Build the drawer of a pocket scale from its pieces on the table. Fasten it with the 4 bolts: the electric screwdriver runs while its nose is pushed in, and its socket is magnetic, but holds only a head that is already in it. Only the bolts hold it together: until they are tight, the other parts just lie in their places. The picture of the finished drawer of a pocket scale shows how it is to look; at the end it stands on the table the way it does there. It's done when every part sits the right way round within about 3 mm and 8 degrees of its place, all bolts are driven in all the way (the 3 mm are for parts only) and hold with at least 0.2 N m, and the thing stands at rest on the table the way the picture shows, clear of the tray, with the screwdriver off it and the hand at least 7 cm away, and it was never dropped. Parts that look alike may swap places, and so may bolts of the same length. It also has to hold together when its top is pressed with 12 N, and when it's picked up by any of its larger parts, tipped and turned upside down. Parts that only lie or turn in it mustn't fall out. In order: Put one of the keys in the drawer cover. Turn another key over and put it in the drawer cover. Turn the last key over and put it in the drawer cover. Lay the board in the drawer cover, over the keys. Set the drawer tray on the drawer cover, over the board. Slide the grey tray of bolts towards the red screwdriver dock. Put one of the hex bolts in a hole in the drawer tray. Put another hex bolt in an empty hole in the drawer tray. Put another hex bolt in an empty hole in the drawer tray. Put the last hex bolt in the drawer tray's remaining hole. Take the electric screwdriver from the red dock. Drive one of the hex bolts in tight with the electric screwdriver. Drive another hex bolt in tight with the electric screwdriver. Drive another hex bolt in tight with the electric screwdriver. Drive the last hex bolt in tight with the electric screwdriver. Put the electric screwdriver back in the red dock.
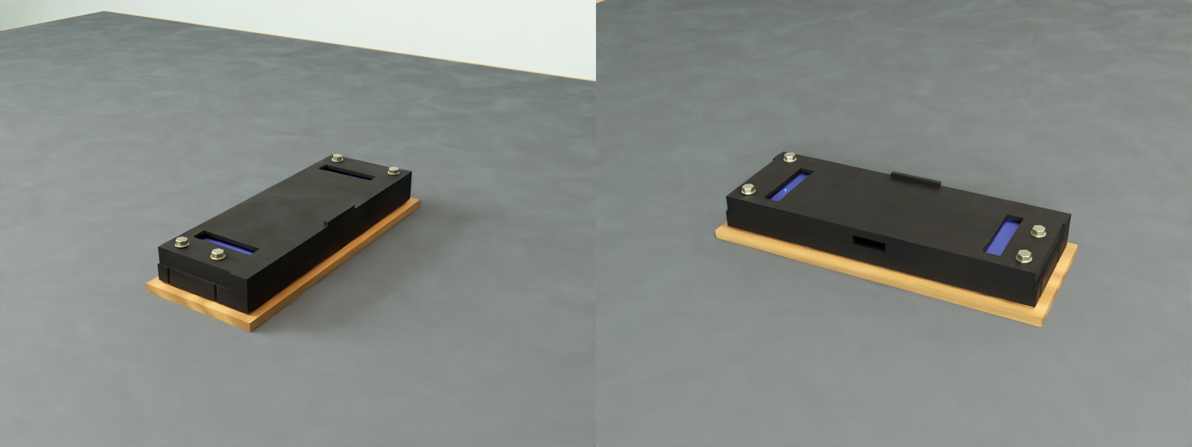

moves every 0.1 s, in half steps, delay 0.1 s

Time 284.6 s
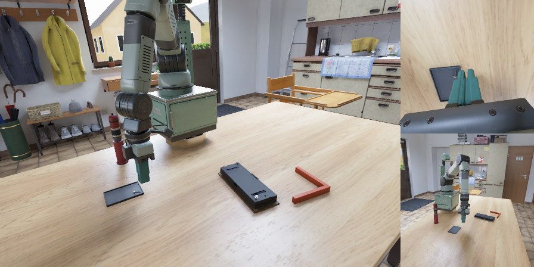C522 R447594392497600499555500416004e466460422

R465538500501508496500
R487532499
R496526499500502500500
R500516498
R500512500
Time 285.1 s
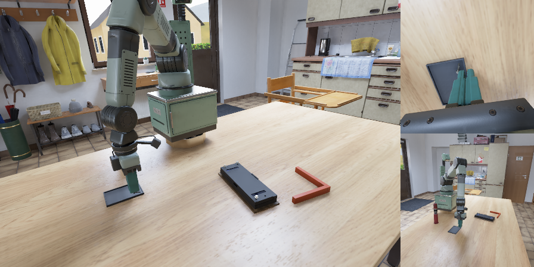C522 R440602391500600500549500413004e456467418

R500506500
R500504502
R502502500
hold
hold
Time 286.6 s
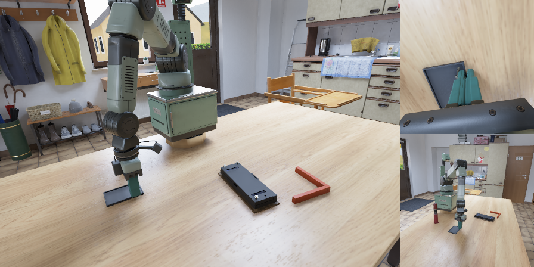C522 R441605392500600500549500413004e455470416

R496500507500500500526
R496498507
R498494507
R499484504
R500478500
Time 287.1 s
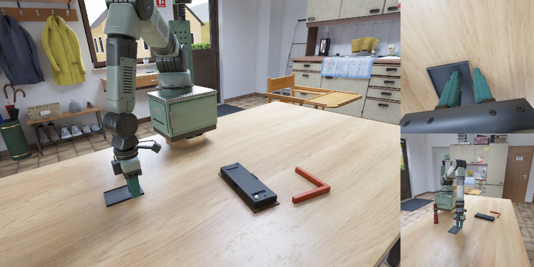C522 R440606393500600500549500413030e453470417

R500484498
hold
hold
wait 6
R498498500500500500510
R490486500500498500500
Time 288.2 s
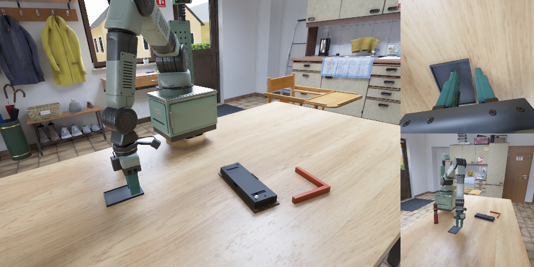C522 R440603393500600500549500413030e454467418

R478470501500496500500
R459456500500492500500
R440450500500490500500
R438460501500490500500
R451476500500492500500
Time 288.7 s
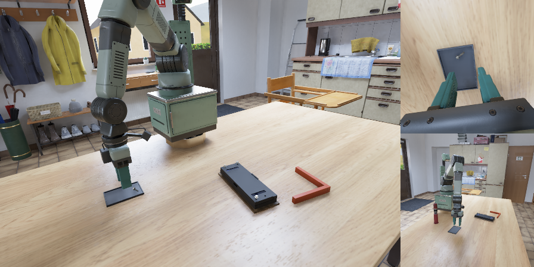C522 R432595393500600500554500416040e451462422

R471496501
R484508500500498500500
R496514501
R498512500
R500508500
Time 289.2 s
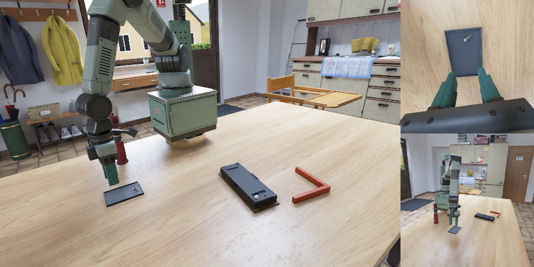C522 R424593393500600500557500418040e446461423

R500506498
hold
R500502500
hold
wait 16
R500498500502500500500
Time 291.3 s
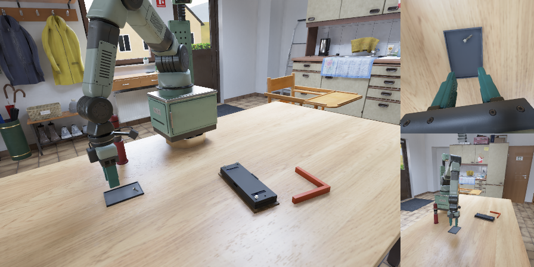C522 R424595393500600500557500418040e445463423

R507490502506512490500
R515478504511528479478
R520468505513540470500
R524464505514546466500
R524468505513548462500
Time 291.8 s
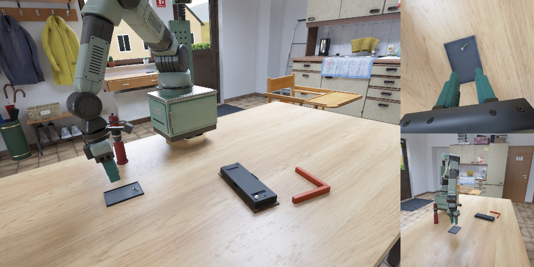C522 R427590394516598506538500408023e443462424

R524472505509548459500
R520482507504550458500
R522490507502550458500
R521500509498548459500
R519508510494548458500
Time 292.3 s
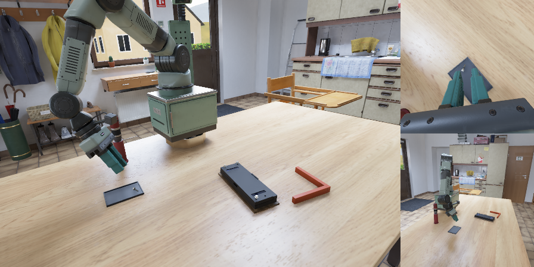C522 R433584396551586497495500400018e430463429

R519518510490548459500
R517526510487550462500
R514536509486544466500
R511542510488536474500
R508544508491524482500
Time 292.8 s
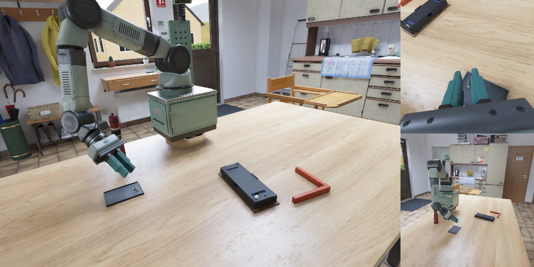C522 R437591398569563465455500411018e408473438

R505540505493514489500
R502532501
R500526502
R500518500500500500500
R500510500
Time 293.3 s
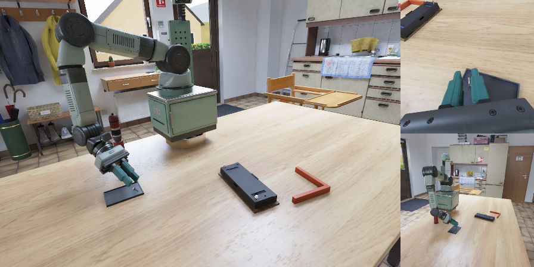C522 R438599399570557457447500415018e399485441

R500506500
R500504500
R500504500
hold
hold
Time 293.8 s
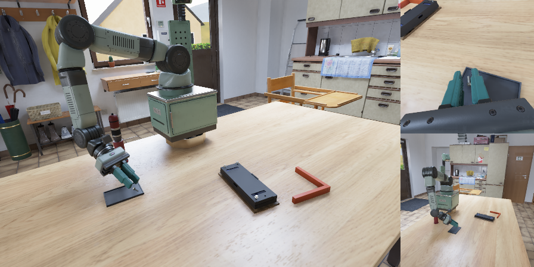C522 R438601399570557457447500415018e398487441

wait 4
R500500500500500500496
R500504500500502500500
R500508502
R500510502
R498510500
R498510500
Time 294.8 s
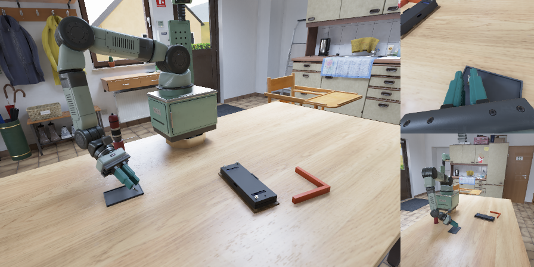C522 R439602399569557456447500415014e398488441

R500508500
R500508500
R500508500
R500508502
R500506500
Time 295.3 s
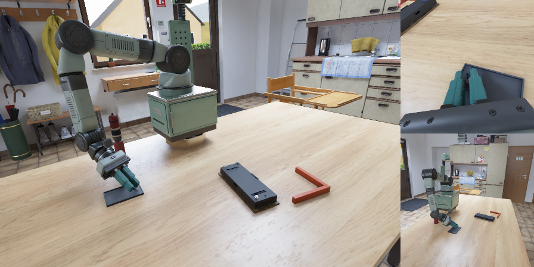C522 R438604399569557456447500415014e397491441

R500500500
hold
hold
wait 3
R500500500500500500486
hold
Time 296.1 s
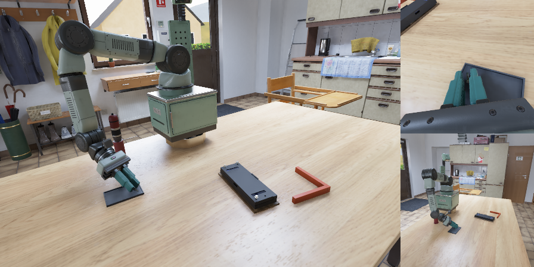C522 R438605400569557456447500415014e397491441

hold
hold
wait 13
R500492500
R502470500500498502500
R508452500503494503500
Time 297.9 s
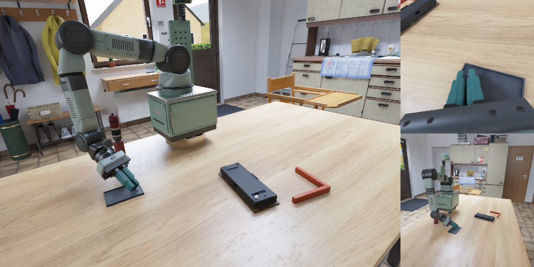C522 R438604400569557456447500415008e397490441

R520448499506482509500
R533454498508470515500
R544470495509460520500
R552484496510454522500
R560490494509446527500
